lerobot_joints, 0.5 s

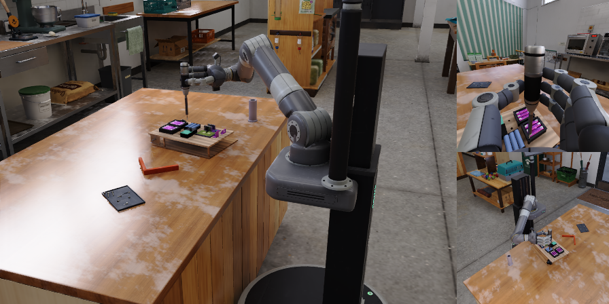R joints 40 55 -23 68 44 141 -87, 660 -344 260, 67 74 0, 74 -67 0, 27, tips 0 -27 176, 30 24 177, 0 24 178, -30 24 177. Torso joints 608. Base. Camera -206 1396 751, 34 -86 -39, -93 -36 -2
{"j1.pos": 40.3, "j2.pos": 55.3, "j3.pos": -22.6, "j4.pos": 68.4, "j5.pos": 44.5, "j6.pos": 141.3, "j7.pos": -86.8, "grip.pos": 18, "thumb_x.pos": 0.0, "thumb_y.pos": -26.6, "thumb_z.pos": 175.7, "index_x.pos": 30.3, "index_y.pos": 24.2, "index_z.pos": 177.1, "middle_x.pos": 0.0, "middle_y.pos": 24.2, "middle_z.pos": 177.9, "ring_x.pos": -30.3, "ring_y.pos": 24.1, "ring_z.pos": 177.4, "t1.pos": 608.4, "forward.pos": 0.0, "left.pos": 0.0, "turn_left.pos": 0.0}

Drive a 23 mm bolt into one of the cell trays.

{"j1.pos": 39.8, "j2.pos": 56.5, "j3.pos": -23.1, "j4.pos": 68.9, "j5.pos": 44.6, "j6.pos": 141.7, "j7.pos": -88.5, "grip.pos": 8, "thumb_x.pos": 0.0, "thumb_y.pos": -1.4, "thumb_z.pos": 166.4, "index_x.pos": 30.3, "index_y.pos": 9.6, "index_z.pos": 171.6, "middle_x.pos": 0.0, "middle_y.pos": 9.2, "middle_z.pos": 173.3, "ring_x.pos": -30.3, "ring_y.pos": 9.4, "ring_z.pos": 171.9, "t1.pos": 608.1, "forward.pos": 0.1, "left.pos": 0.0, "turn_left.pos": 0.0}
